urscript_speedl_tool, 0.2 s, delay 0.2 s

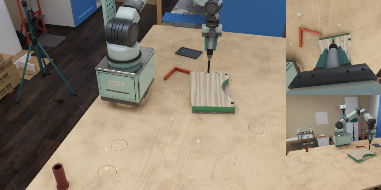R 313 795 1501, 0 100 0, 100 0 -10, 32. Camera 1749, -3 58 81, 100 5 0

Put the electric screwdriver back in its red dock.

speedl(in_tool([0.000, 0.000, 0.000, 0.00, 0.00, 0.00]), a=5)
rq_move(255)
